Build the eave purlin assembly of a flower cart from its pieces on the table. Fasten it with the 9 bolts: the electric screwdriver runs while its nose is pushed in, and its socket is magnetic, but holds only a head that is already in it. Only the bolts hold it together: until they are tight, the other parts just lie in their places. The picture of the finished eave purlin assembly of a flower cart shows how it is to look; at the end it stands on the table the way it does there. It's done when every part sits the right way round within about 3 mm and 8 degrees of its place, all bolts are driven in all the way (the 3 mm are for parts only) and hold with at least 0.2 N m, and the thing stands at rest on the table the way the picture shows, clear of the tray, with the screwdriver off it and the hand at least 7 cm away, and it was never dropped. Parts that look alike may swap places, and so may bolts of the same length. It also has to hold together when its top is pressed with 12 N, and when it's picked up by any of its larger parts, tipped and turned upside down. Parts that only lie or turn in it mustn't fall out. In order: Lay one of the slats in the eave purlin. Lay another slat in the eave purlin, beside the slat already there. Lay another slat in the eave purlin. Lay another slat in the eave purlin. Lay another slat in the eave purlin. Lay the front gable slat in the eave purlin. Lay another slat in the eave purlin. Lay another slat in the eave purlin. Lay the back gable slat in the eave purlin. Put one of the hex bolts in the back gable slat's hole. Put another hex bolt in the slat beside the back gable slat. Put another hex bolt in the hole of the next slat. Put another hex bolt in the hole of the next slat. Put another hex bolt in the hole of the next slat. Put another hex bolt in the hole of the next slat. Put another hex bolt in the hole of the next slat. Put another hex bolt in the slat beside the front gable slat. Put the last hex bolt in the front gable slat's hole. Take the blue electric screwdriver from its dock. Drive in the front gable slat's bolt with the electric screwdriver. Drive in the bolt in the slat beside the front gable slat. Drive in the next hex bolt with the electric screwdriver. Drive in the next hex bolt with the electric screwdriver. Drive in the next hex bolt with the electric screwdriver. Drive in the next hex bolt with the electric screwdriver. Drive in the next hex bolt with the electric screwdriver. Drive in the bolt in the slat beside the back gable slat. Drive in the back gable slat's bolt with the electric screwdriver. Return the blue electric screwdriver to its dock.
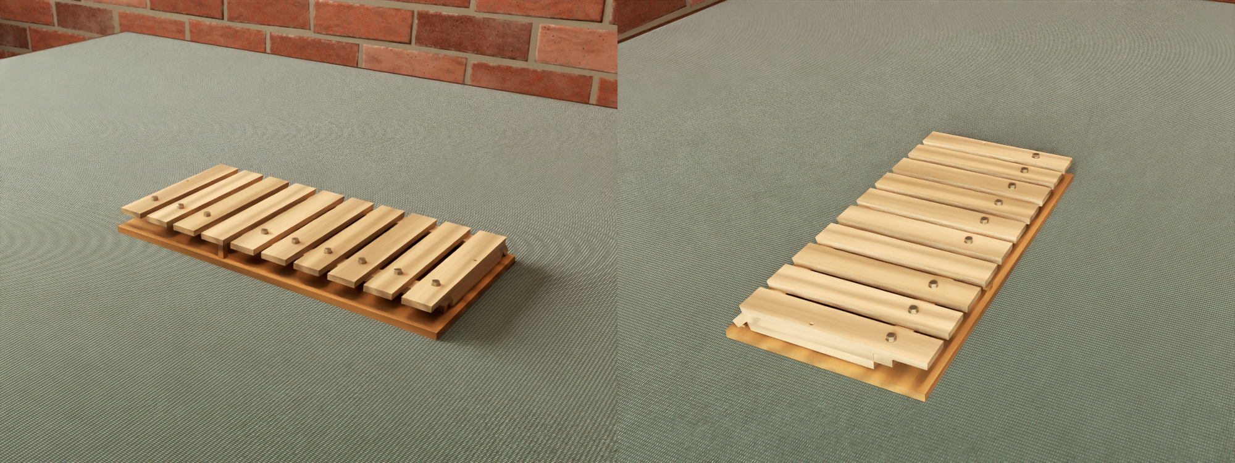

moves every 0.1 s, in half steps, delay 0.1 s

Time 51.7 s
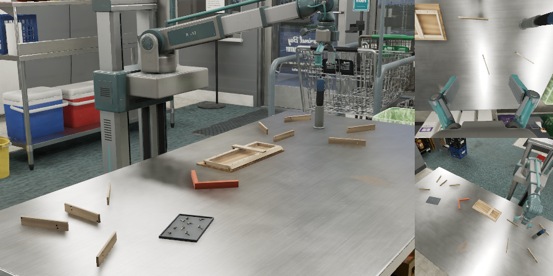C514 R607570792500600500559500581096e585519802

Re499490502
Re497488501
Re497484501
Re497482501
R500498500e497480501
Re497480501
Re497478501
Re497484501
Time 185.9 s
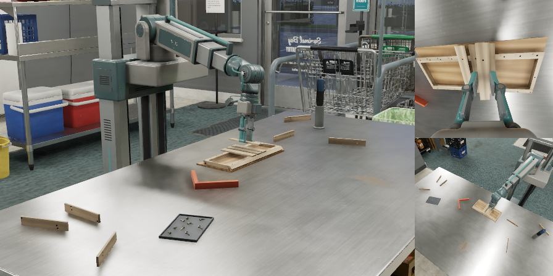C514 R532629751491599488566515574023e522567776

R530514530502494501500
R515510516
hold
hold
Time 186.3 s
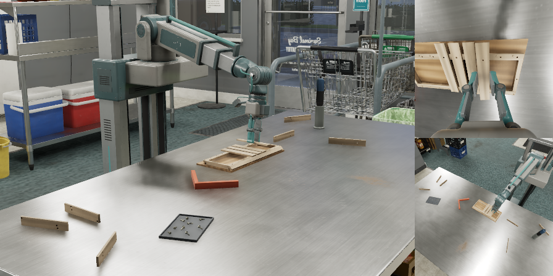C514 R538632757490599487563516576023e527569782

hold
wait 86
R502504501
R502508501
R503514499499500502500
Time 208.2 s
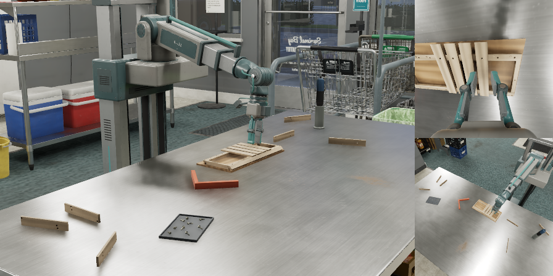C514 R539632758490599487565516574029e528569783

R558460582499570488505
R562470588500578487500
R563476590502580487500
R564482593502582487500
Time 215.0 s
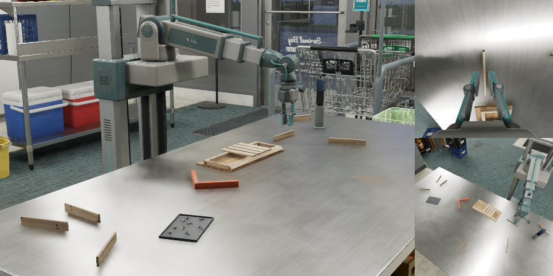C514 R575628809500600500575500434017e553566819

R484524477
R484524477
R489526481
R495530491
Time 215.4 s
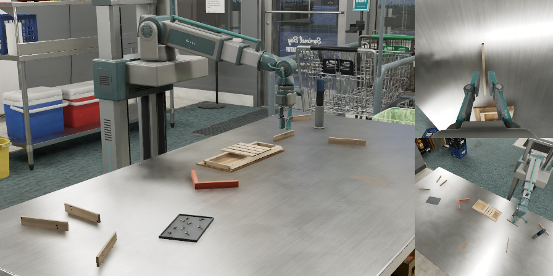C514 R573632805500600500575500434017e551569816

R500532496
R504530497
R505520494
R509512491
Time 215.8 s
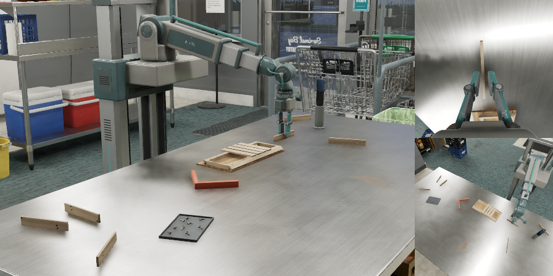C514 R572637804500600500575500434017e550573815

R509506491
R506504492
R504502495
R502504496
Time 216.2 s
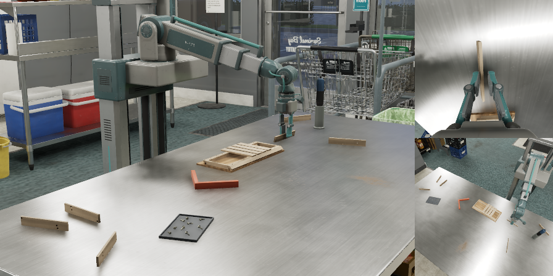C514 R573638803500600500575500434017e552574814

hold
R501504498500500500521
hold
R500500500
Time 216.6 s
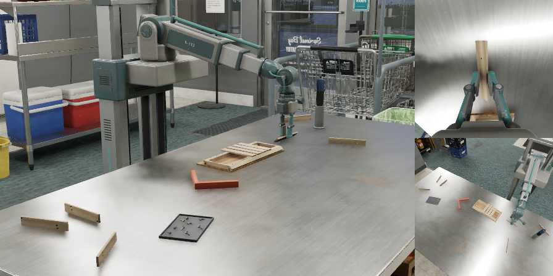C514 R574639802500600500575500434017e552575813

hold
hold
hold
hold
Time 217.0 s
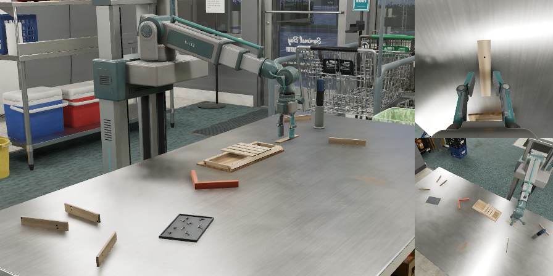C514 R574639802500600500575500434038e552575813

R500506500
R500510500
R503514499
R503512499
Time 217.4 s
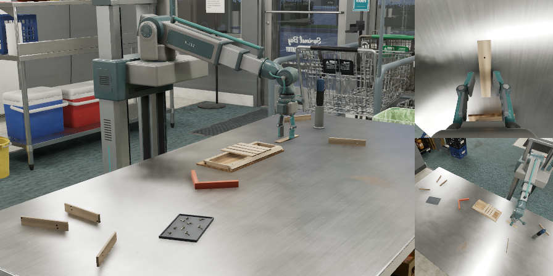C514 R574640802500600500575500434038e552575813

R503508499
R503504499
hold
R500502500500500500482
R500500500
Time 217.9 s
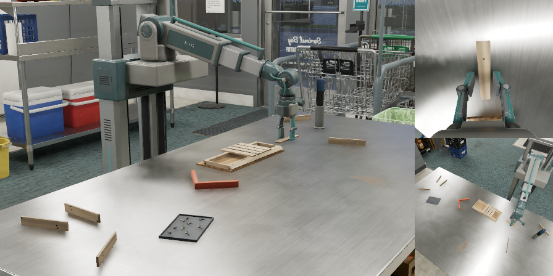C514 R574641802500600500575500434038e553577813

hold
hold
R500500500
hold
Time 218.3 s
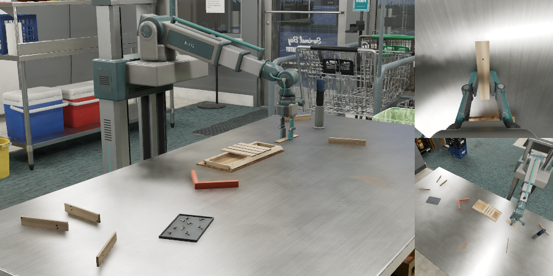C514 R574641802500600500575500434023e553577813

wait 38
R498492499500498500500
R497476496500496500500
R485458481501486498500
R466448455504472497500
R445450429504456495500
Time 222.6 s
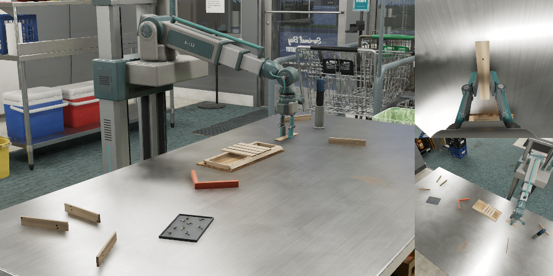C514 R574638801500600500577500436023e552574812

R432460407504442495500
R421472397504434495500
R415480392503432493500
R413482391503430493500
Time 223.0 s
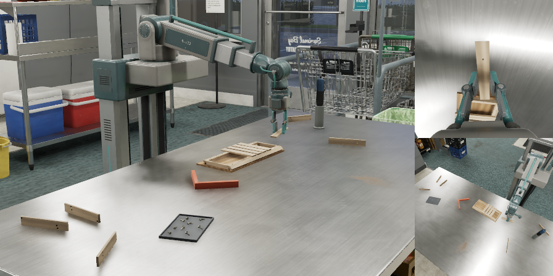C514 R564631789503600503591499459023e542568801

R415482392502430492500
R416486393502428492500
R416492393501428489500
R415496392501428489500
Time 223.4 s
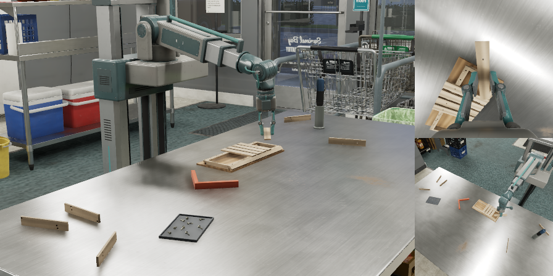C514 R550628771506600507600495497023e530566784

R415498392501430489500
R415500390499430488500
R415506390499430488500
R418510394499432488500
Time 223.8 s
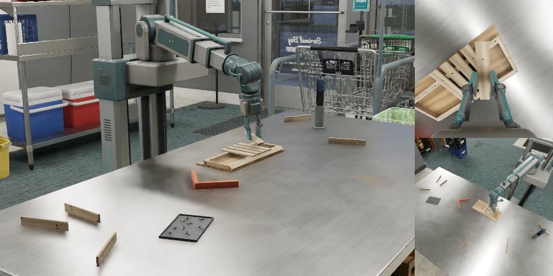C514 R537627754509599510593488535023e517566768

R425514402499438488500
R436516416498446490500
R447518434498456490500
R460518454498468495500
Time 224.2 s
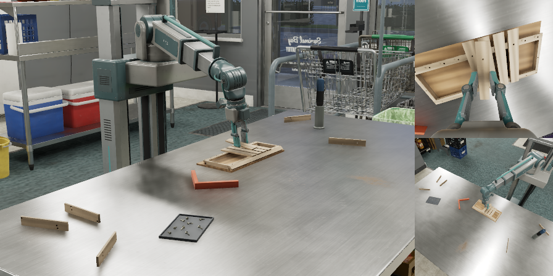C514 R524629737512598514574482565023e506568751

R474518472499480497500
R485516484498490499500
hold
hold
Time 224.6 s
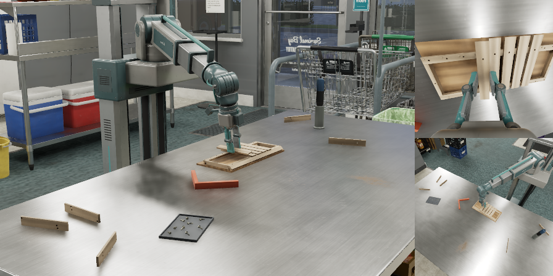C514 R519632731512598515563481575023e502571745

hold
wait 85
R497502501
R496506500
R496508500
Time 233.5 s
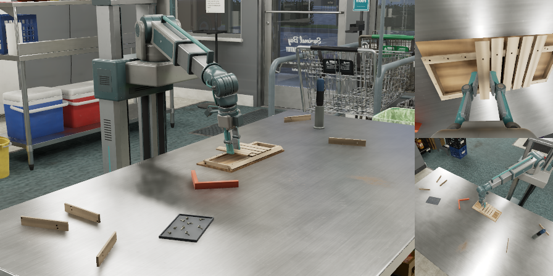C514 R518633731512598514562481576023e501571745

R497510501
R498508499
R498508499
R498508499
